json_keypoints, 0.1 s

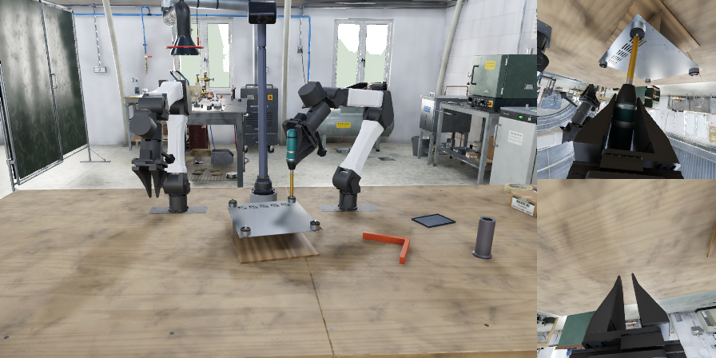R 306 -322 139, 37 -3 -93, 9 100 0, 18. L 216 85 213, 46 -63 -62, 81 59 1, 33. Camera 1451 -45 502, -96 4 -27, 4 100 0
{"right": {"points": [262.2, -318.7, 250.7, 304.6, -341.2, 139.1, 307.9, -303.6, 139.1]}, "left": {"points": [160.2, 160.9, 287.5, 237.2, 100.8, 212.9, 194.4, 69.7, 212.6]}}

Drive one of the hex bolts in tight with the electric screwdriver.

{"left": {"points": [159.7, 162.0, 285.8, 232.9, 98.4, 212.0, 198.2, 73.2, 211.8]}}
